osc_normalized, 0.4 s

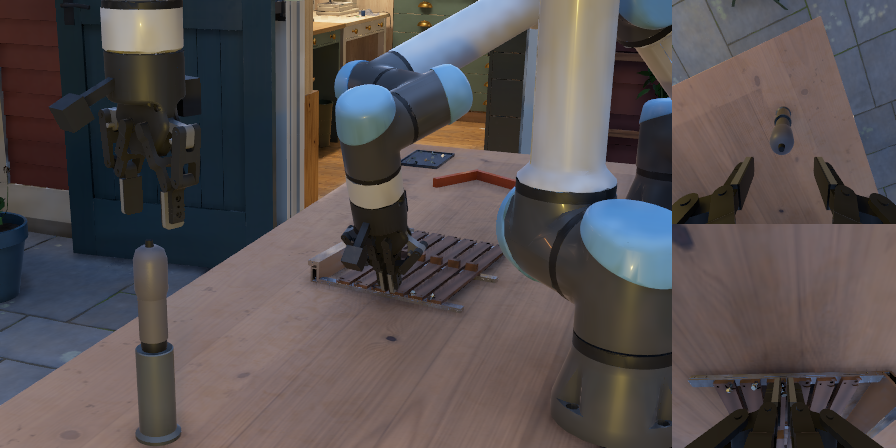R 407 193 41, -2 -38 -92, 99 -13 4, 6. L 511 643 256, 0 0 -100, 92 -39 0, 63. Camera 13 1418 513, 35 -89 -29, -93 -37 1

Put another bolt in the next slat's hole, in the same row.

[0.000, 0.000, -0.014, 0.000, 0.000, 0.000, 1.00, 0.000, 0.000, 0.000, 0.000, 0.000, 0.000, -0.47]
